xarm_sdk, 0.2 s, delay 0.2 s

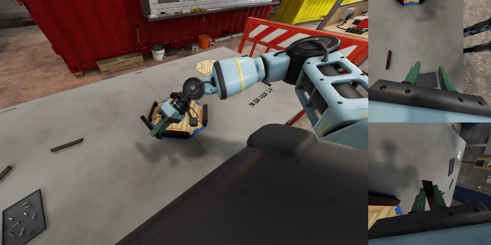R 473 -103 124, 3 79 -62, -27 60 75, 20. L 464 275 254, 0 -43 -90, -98 18 -9, 45. Base. Head -34 50. Camera 194 -43 498, 54 -36 -77, -55 -83 0
right.set_servo_cartesian([473.1, -102.7, 123.8, 129.3, 13.3, -171.3])
right.set_gripper_position(156)
left.set_servo_cartesian([463.8, 274.7, 254.1, -174.3, -25.1, -102.9])
left.set_gripper_position(345)
base.move(0.0, 0.0, 0.0)
head.move(-33.7, 49.9)

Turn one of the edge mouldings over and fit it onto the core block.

right.set_servo_cartesian([466.7, -156.8, 114.7, 146.7, -9.2, -196.1])
right.set_gripper_position(89)
left.set_servo_cartesian([453.5, 353.1, 257.2, -178.8, -4.1, -105.9])
